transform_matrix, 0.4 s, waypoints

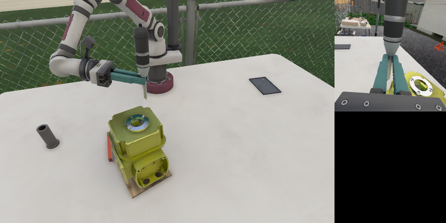R 391 -101 281, 37 92 -15, 93 -37 5, 9. Camera 866 -125 561, -74 15 -65, 22 97 -4
matrix: 0.013 0.928 0.373 0.391 0.155 -0.370 0.916 -0.101 0.988 0.046 -0.149 0.281; gripper: 0.009

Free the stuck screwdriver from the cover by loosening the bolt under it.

matrix: 0.013 0.927 0.374 0.391 0.153 -0.371 0.916 -0.101 0.988 0.046 -0.147 0.281; gripper: 0.000
